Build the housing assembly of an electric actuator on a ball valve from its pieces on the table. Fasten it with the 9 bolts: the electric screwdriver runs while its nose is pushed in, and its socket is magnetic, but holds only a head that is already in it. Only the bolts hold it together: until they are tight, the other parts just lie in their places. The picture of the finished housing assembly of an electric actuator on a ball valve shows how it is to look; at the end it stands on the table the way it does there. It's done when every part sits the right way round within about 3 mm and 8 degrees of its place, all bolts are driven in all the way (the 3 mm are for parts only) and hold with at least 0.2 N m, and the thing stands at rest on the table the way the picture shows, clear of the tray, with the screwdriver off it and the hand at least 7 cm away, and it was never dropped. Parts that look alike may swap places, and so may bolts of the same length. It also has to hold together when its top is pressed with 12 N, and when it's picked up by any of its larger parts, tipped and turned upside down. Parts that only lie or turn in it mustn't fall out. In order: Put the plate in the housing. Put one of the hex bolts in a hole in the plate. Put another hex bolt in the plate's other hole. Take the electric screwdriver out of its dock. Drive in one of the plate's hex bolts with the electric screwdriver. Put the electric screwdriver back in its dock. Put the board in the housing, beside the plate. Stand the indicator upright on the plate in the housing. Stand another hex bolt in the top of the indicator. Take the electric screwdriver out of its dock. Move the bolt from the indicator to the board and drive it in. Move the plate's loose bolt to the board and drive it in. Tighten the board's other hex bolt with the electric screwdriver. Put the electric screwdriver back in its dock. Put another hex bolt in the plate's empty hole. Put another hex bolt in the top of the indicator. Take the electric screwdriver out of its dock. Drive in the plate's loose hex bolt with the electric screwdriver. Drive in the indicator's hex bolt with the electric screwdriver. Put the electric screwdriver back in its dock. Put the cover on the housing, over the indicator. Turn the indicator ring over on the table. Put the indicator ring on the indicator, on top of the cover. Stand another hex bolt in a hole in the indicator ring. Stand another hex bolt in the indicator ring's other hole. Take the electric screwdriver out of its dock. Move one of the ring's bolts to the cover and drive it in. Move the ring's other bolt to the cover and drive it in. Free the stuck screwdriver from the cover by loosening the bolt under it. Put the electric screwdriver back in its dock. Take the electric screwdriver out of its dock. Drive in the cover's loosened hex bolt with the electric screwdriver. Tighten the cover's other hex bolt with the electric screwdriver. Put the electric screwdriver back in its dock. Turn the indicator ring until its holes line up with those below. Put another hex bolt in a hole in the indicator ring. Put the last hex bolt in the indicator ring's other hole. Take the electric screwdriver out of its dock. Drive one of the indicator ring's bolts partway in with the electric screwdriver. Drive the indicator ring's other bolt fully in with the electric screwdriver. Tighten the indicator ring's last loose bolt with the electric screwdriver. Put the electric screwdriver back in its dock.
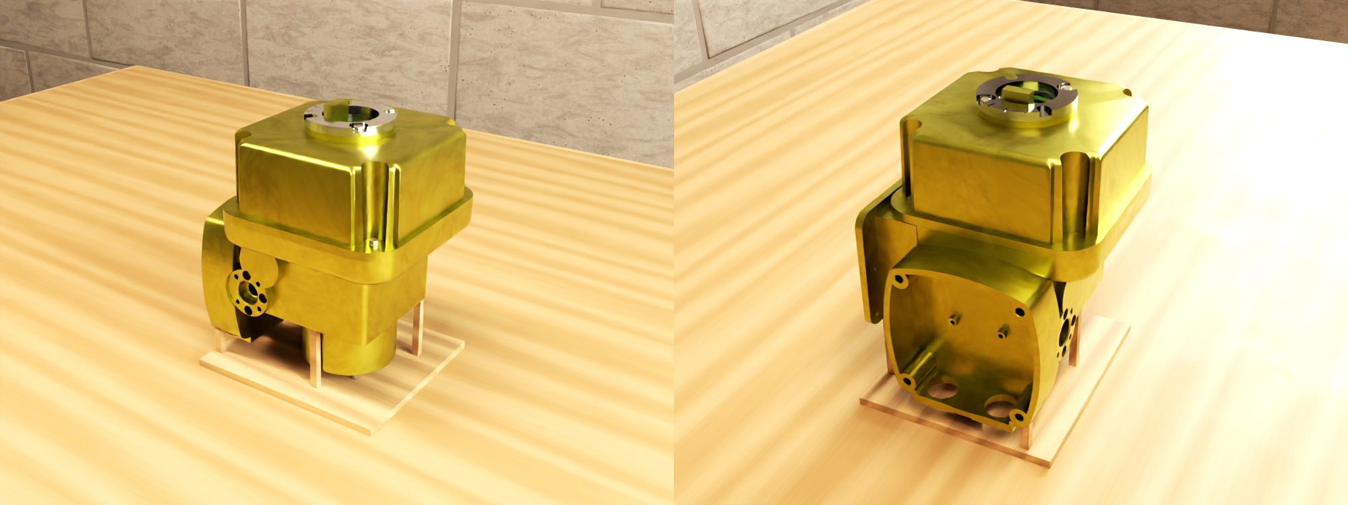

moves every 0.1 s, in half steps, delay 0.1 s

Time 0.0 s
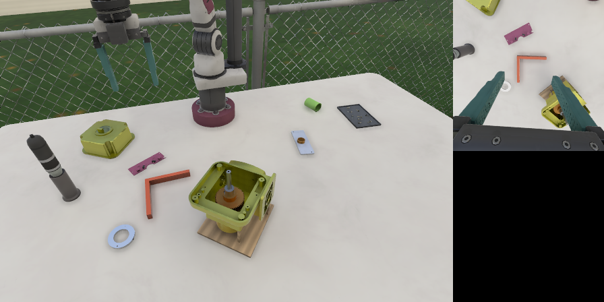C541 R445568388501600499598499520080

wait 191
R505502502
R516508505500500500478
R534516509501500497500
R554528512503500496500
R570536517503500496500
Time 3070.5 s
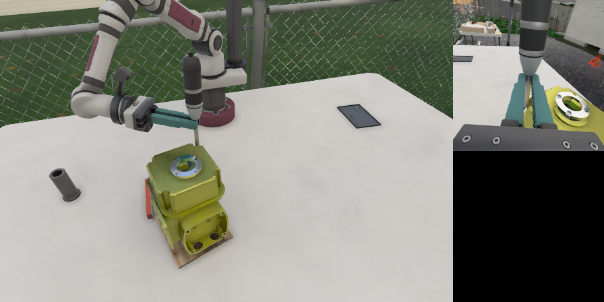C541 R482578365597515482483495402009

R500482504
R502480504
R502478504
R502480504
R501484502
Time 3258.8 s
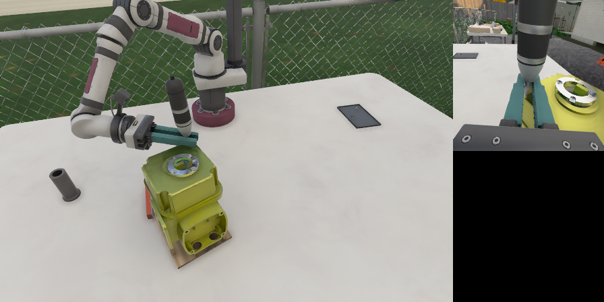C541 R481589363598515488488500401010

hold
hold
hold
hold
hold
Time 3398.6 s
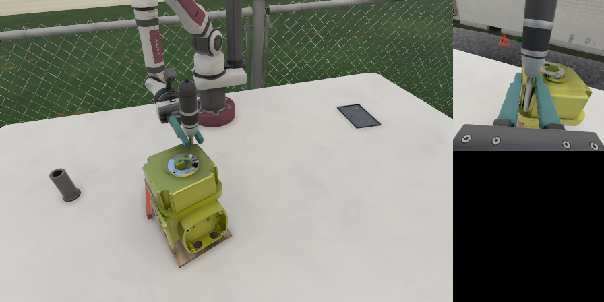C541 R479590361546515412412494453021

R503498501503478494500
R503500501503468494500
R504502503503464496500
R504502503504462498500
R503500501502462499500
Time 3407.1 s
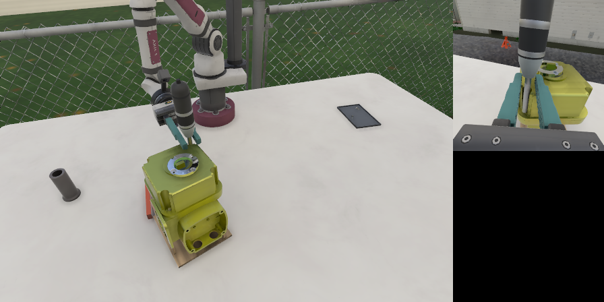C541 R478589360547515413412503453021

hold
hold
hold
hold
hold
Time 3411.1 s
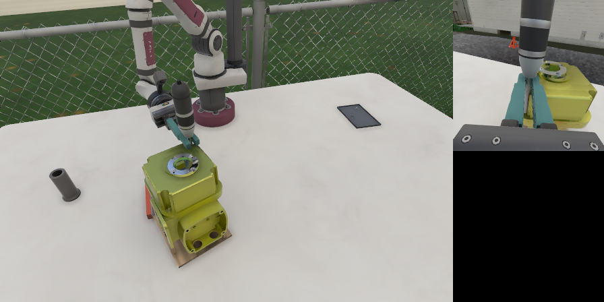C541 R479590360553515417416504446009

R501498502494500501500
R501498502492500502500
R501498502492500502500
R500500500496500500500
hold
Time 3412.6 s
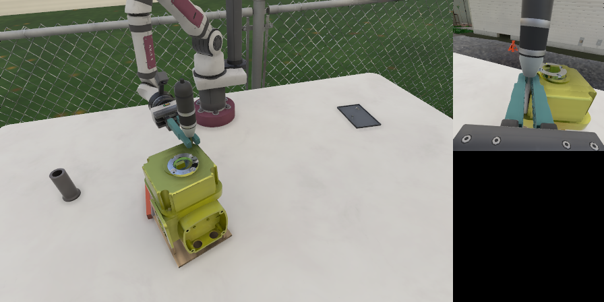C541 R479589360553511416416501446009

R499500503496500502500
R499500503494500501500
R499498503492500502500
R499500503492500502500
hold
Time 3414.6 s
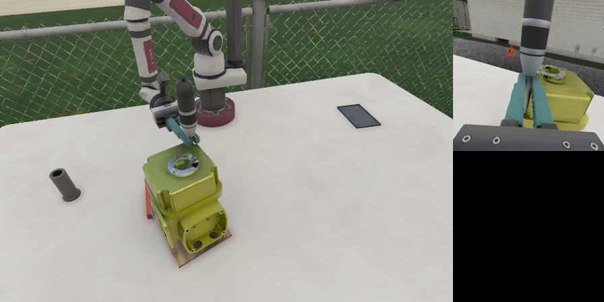C541 R479589362553505415415496447010

hold
hold
hold
hold
hold
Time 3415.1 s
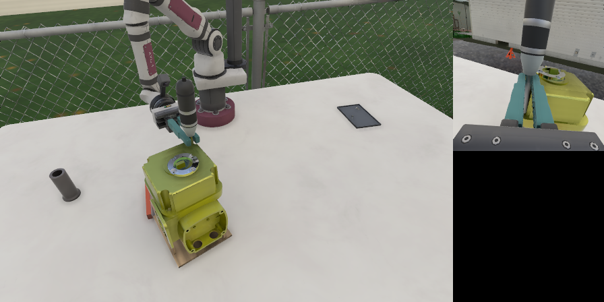C541 R479589362553503415415495447010

hold
hold
hold
hold
R503500501
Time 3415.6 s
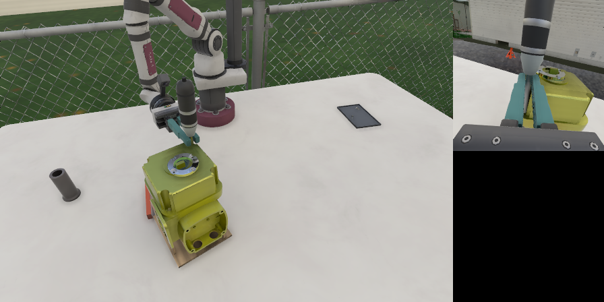C541 R478589362553503415415495447010

hold
hold
hold
R504500503495500503500
R503500505491500505500
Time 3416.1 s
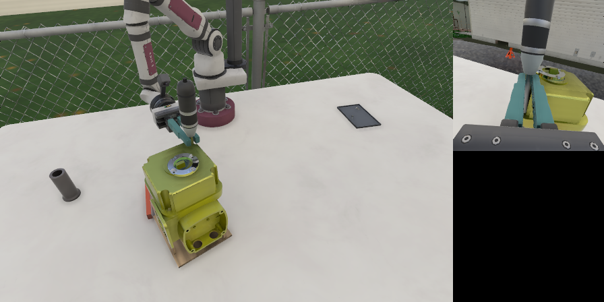C541 R479589362552502415415494447010

R502500504491498505500
R504500503493498504500
hold
hold
hold
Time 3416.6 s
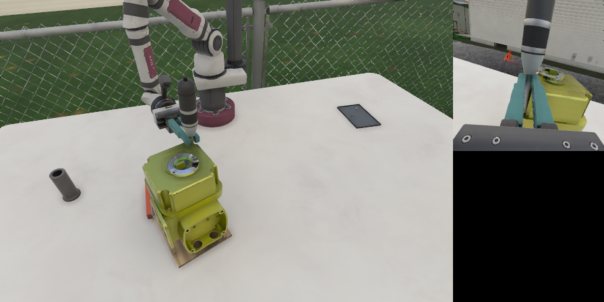C541 R479589362552500415415492448010

hold
R504500503
hold
hold
hold
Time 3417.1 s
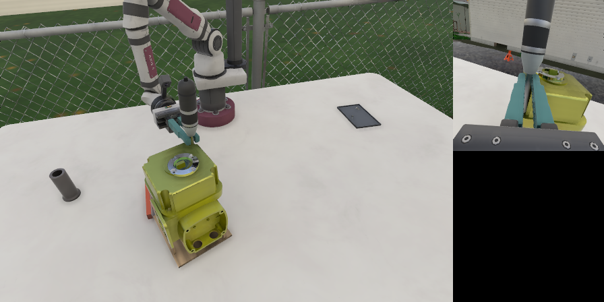C541 R478589362552500415415492448010

hold
hold
hold
hold
hold
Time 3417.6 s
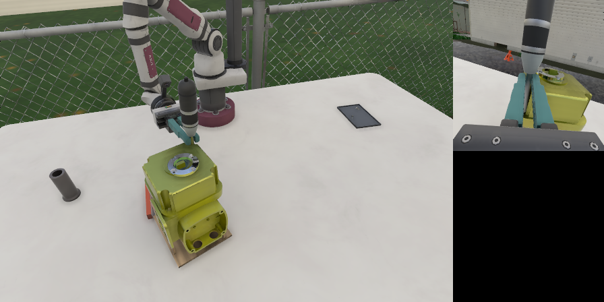C541 R478589363552500415415492448010

hold
hold
hold
hold
hold
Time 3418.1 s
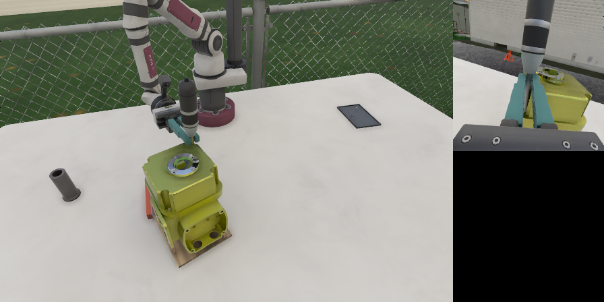C541 R478589363552500415415492448010

hold
hold
hold
hold
hold
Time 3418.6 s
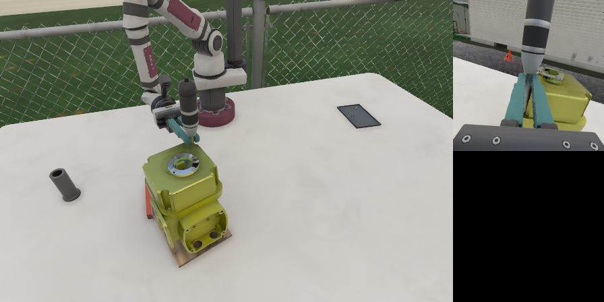C541 R478589363552500415415492448010

hold
hold
hold
hold
hold
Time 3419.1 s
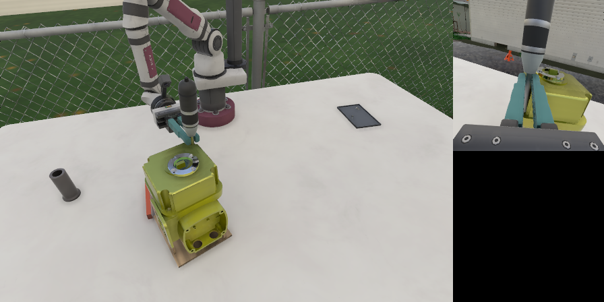C541 R478589363552500415415492448010

hold
hold
hold
hold
hold
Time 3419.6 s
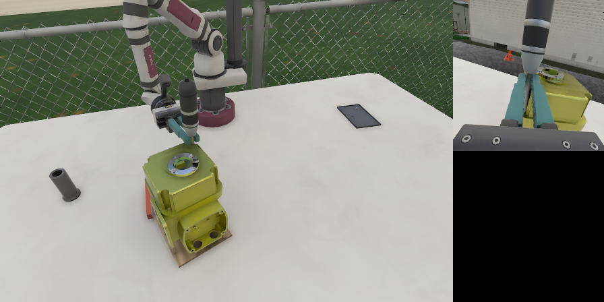C541 R478589363552500415415492448010

hold
hold
hold
hold
hold
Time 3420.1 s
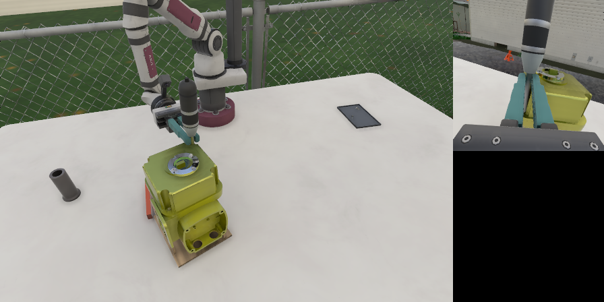C541 R478589363552500415415492448010

hold
hold
hold
hold
hold
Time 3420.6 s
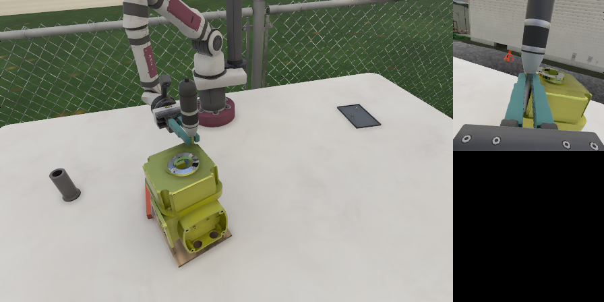C541 R478589363552500415415492448010

hold
hold
hold
hold
hold
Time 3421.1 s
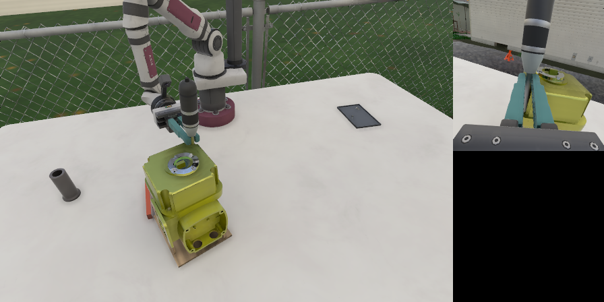C541 R478589363552500415415492448010

hold
hold
R504500498496498502514
R504500498496498502512
hold
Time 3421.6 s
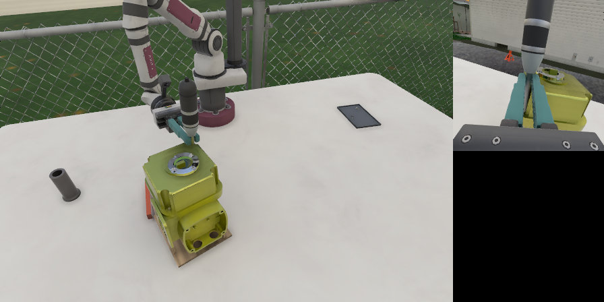C541 R478589363553500415415492447016

R504500498497500504500
hold
R500500500503500501500
R500500496509500500500
R499500494512500498500
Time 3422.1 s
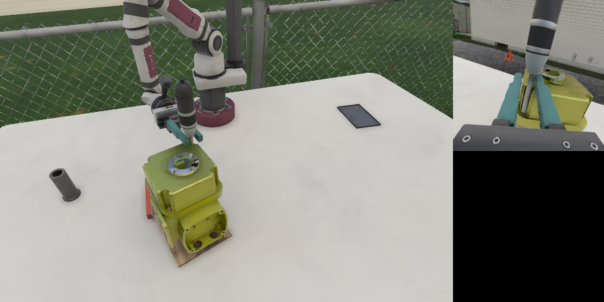C541 R479589362553502415415492447022

R499502494514500497500
R499502494511500499500
hold
hold
hold
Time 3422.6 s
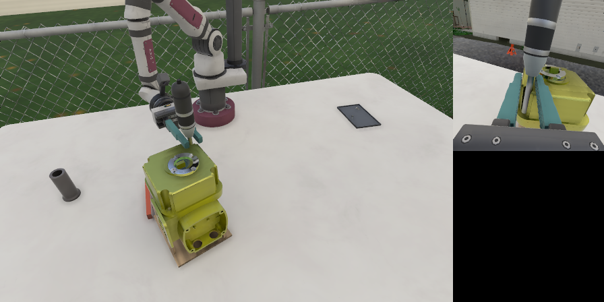C541 R479589361553507416415497447022

hold
hold
hold
hold
hold
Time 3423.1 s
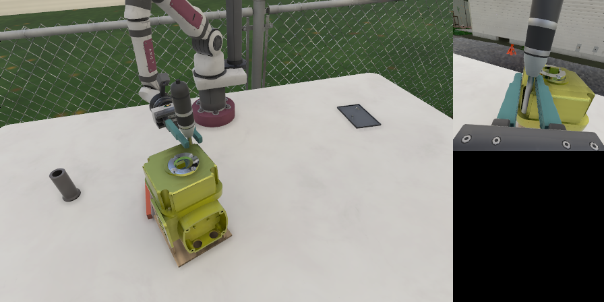C541 R479589361553507416415497447022

hold
hold
hold
hold
hold
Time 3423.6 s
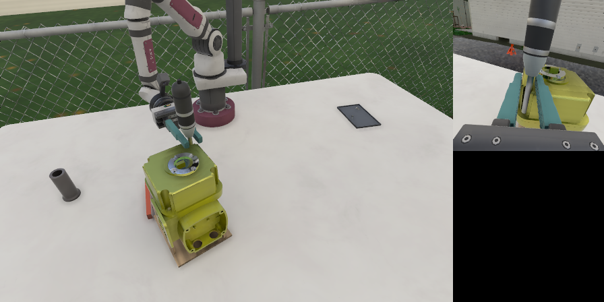C541 R479589361553507416415497447022

hold
hold
hold
hold
hold
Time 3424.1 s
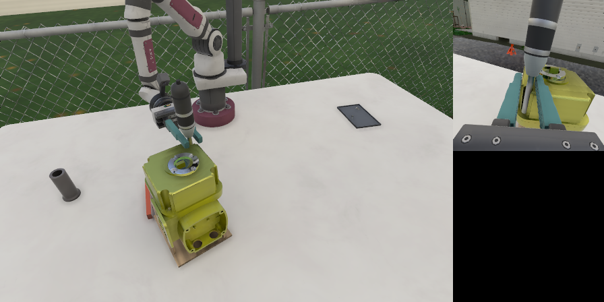C541 R479589361553507416415497447022

hold
hold
hold
hold
hold
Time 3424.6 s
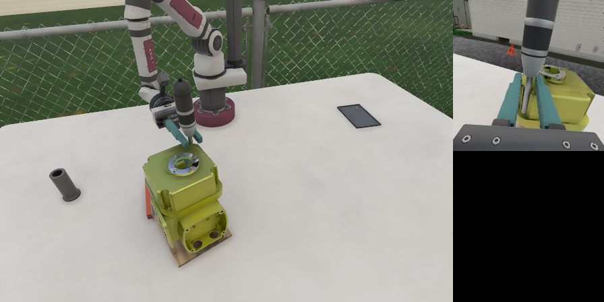C541 R479589361553507416415497447022

hold
hold
hold
hold
hold
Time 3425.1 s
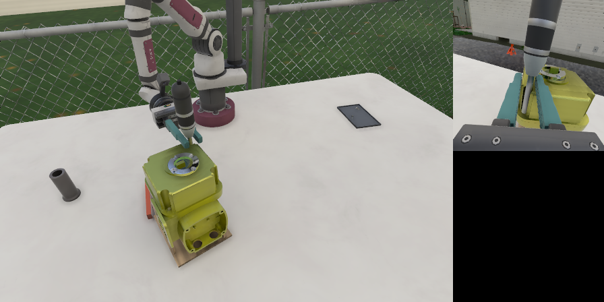C541 R479589361553507416415497447022

hold
hold
hold
hold
hold
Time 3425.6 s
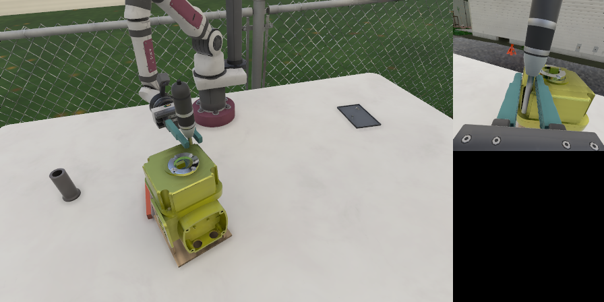C541 R479589361553507416415497447022

hold
hold
hold
hold
hold
hold
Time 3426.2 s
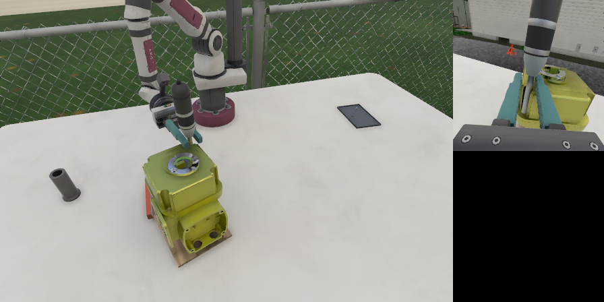C541 R479589361553507416415497447022

hold
hold
hold
hold
hold
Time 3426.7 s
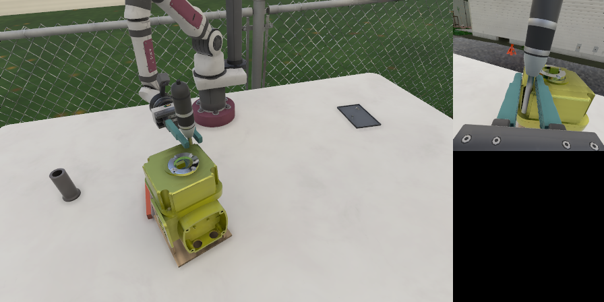C541 R479589361553507416415497447022

hold
hold
hold
hold
hold
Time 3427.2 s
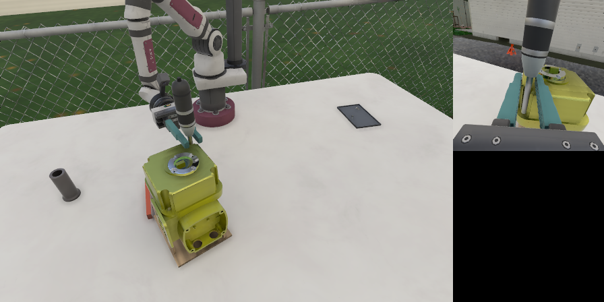C541 R479589361553507416415497447022

hold
hold
R497498504
R497498506
R493498513
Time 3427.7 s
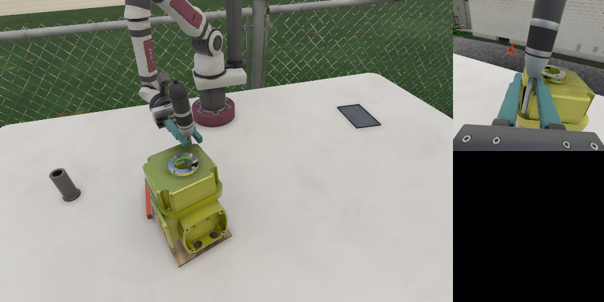C541 R479589361553507415415497447022

R491500516
R488500520
R486498521
R487494525497496504500
R488492532493490508536
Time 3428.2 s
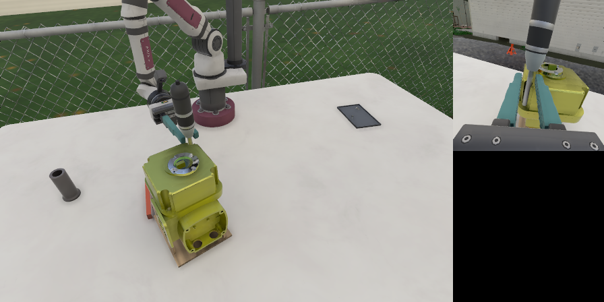C541 R476589366553507416415497447022

R489486538487482518500
R491482541480472527500
R495480541472462536500
R500482538466456541500
R502484533464454542500
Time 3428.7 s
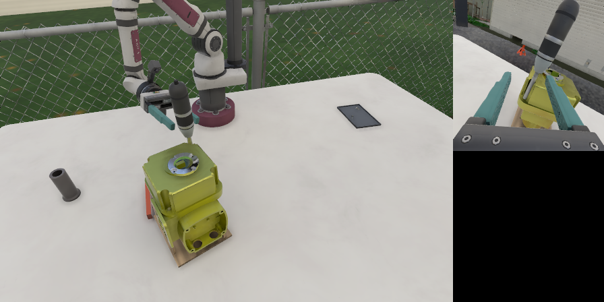C541 R473585377569508428433469432058

R501486527462452543500
R500486521461452542500
R498490517460452540500
R496492514460452540500
R492492511459452538500
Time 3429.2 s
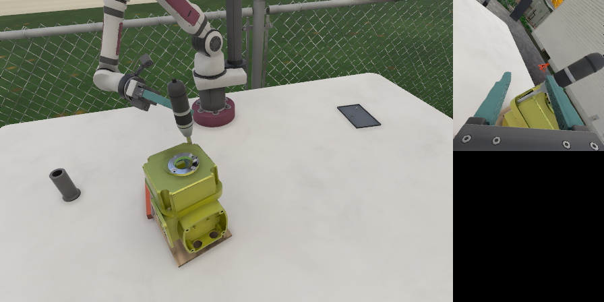C541 R473581383589519458484428433058

R490492507458452536500
R491494505458452536500
R491494500460452535500
R489496497460452535500
R487496493460450535500
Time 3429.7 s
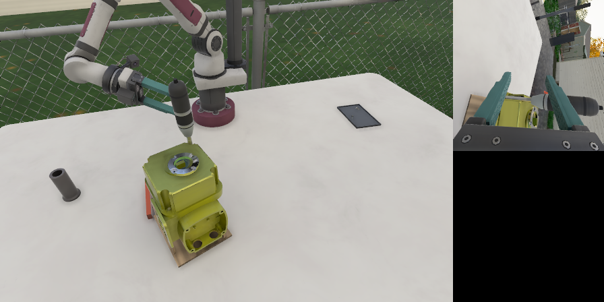C541 R471579384591540488535412469058

R486496491462448534500
R485496490463448533500
R484496488463448533500
R481496485463446533500
R478496480465446532500
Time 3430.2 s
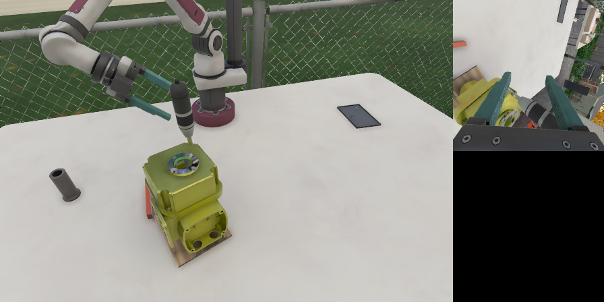C541 R468578381574567510564426523058

R477496478466446534500
R479496477466444534500
R478496476469444535500
R475496475472444536500
R474494473474444537500
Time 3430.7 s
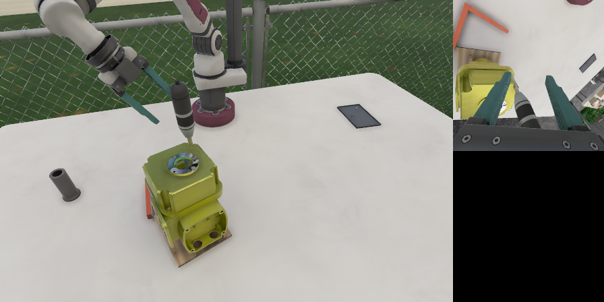C541 R462577376542589516556460572058

R478492471474446537500
R484492470478452535500
R491492475484460529500
R503494480490474519500
R513498486492486511500
